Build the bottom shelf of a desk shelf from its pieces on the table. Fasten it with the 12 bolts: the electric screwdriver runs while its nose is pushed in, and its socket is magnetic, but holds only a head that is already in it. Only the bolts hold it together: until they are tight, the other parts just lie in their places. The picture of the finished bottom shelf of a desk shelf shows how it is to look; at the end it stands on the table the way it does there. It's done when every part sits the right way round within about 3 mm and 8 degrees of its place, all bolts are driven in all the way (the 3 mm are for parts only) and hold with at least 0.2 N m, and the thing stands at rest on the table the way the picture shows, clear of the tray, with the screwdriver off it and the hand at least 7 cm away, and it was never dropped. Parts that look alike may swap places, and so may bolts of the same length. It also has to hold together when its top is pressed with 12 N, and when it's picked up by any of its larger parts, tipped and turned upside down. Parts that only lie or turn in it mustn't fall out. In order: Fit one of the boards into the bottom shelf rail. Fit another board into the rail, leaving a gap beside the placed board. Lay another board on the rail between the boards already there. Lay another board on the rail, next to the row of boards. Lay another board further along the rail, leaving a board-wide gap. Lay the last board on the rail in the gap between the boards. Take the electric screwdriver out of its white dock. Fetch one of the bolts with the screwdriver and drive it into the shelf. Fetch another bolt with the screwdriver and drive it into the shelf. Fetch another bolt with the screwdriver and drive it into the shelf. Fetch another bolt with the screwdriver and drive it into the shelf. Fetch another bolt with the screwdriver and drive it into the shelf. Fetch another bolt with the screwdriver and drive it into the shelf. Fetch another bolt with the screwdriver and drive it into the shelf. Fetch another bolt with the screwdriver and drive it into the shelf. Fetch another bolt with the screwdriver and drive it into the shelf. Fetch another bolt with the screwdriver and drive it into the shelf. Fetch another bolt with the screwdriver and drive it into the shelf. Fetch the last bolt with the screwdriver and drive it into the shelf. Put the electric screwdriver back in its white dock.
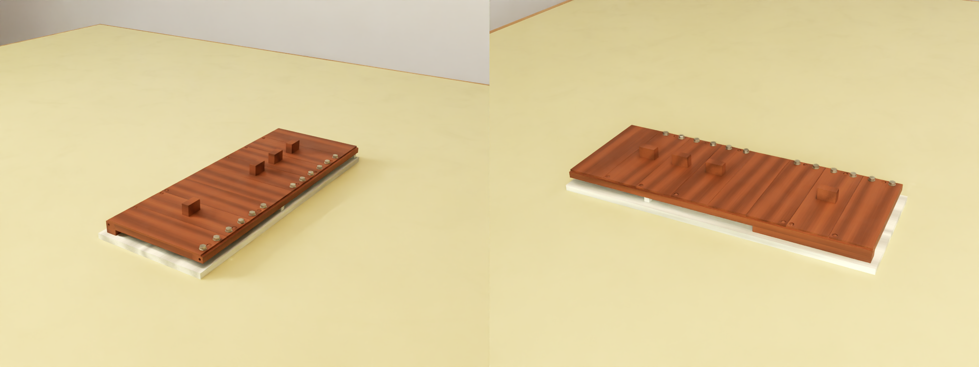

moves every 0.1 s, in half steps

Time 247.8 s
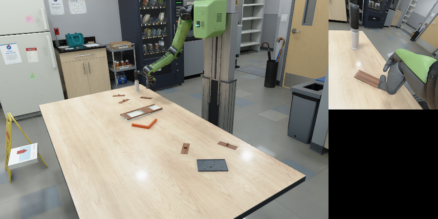C523 R460666765479597510537499593004t517533606i518561608m506543574r490540566e519591771

hold
hold
R500500500
hold
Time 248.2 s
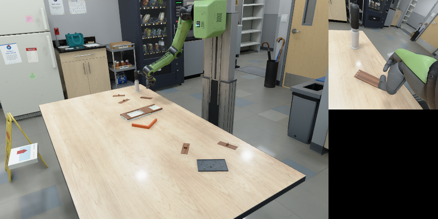C523 R460666765479597510537499593004t517533606i518561608m506543574r490540566e519591771

R500500500500500500500
hold
R500502500
R500512500e500512500
R502528499e500530500
R502544499e500548500
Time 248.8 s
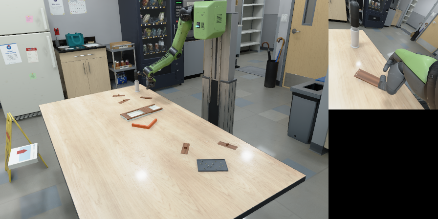C523 R460669765479597510537499593004t517533606i518561608m506543574r490540566e519594771

R499552498e500554500
R499552498e500556500
R500544497e500550503
R502528499e501536504
